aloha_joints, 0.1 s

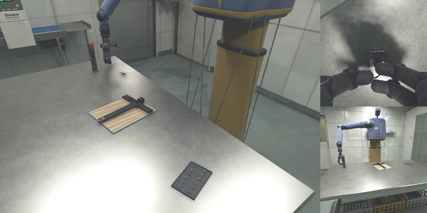R joints 51 81 -100 84 -41 -2 35, 457 -802 22, 1 0 -100, 53 85 0, 0, tips 0 -11 158, 15 12 160, -15 7 158. Torso joints 942. Base. Camera 1068 824 669, -48 -69 -54, -82 57 0
[0.898, 1.409, -1.739, 1.467, -0.722, -0.036, 0.615, 0.00, 0.000, -0.011, 0.158, 0.015, 0.012, 0.160, -0.015, 0.007, 0.158, 0.942, 0.000, 0.000, 0.000]

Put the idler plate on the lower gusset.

[0.900, 1.413, -1.737, 1.471, -0.727, -0.036, 0.615, 0.00, 0.000, -0.008, 0.156, 0.015, 0.006, 0.157, -0.015, 0.007, 0.158, 0.942, 0.000, 0.000, 0.000]
